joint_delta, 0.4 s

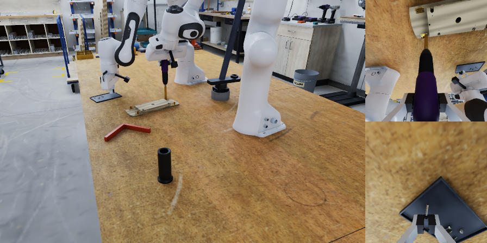R joints 32 28 -17 136 26 19 18, 542 -271 28, 0 0 -100, 44 90 0, 6. L joints 31 -7 33 152 59 15 -76, 298 -48 210, 4 -46 -89, 100 8 0, 34. Camera 692 1173 509, -33 -84 -44, -93 37 0

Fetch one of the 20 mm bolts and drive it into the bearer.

R589519426487588525763501 L502499499500509500492466
